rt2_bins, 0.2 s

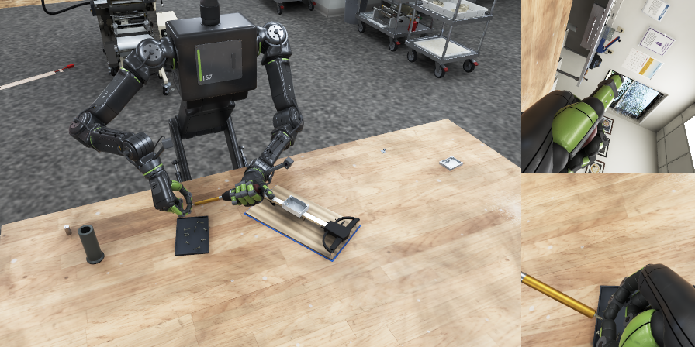R 535 -232 106, 5 70 -71, 86 -39 -32, 0, tips 17 41 106, 19 53 107, 7 45 63, -11 43 56, -22 42 51. L 652 -120 255, 30 -54 78, -89 14 44, 0, tips 68 -94 80, 21 -38 74, 5 -33 68, -11 -31 66, -29 -44 75. Base. Camera 1404 -378 907, -73 30 -62, 37 93 1

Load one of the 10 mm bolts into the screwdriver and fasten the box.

0 127 128 127 126 127 128 253 128 125 128 128 130 128 128 128 130 128 127 129 128 127 129 128 138 130 138 123 129 255 128 128 128 128 128 128 128 128 128 128 128 128 128 128 128 128 128 128
